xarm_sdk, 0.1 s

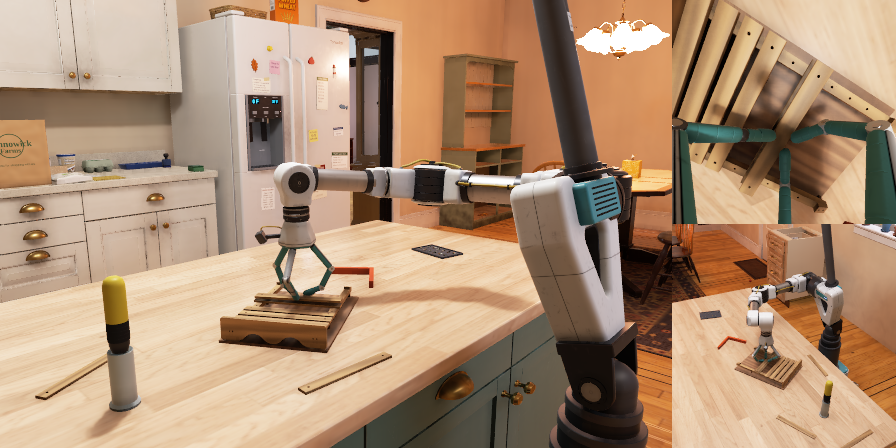R 614 165 22, 0 -1 -100, 52 -86 0, 21, tips 0 -18 167, 13 9 167, -13 9 166. Base. Camera -251 911 446, 69 -69 -20, -71 -70 -1
arm.set_servo_cartesian([614.3, 165.0, 22.1, 179.7, 0.4, 31.0])
arm.set_gripper_position(101)
arm.move_thumb(0.0, -18.4, 166.9)
arm.move_index(13.3, 9.1, 166.5)
arm.move_middle(-13.1, 9.1, 166.3)
base.move(0.0, 0.0, 0.0)

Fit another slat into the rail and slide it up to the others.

arm.set_servo_cartesian([600.2, 189.6, 19.6, 180.0, -0.3, 31.0])
arm.set_gripper_position(31)
arm.move_thumb(0.0, -13.5, 164.8)
arm.move_index(13.3, 6.3, 165.7)
arm.move_middle(-13.6, 6.2, 165.9)
base.move(0.0, -0.1, 0.0)
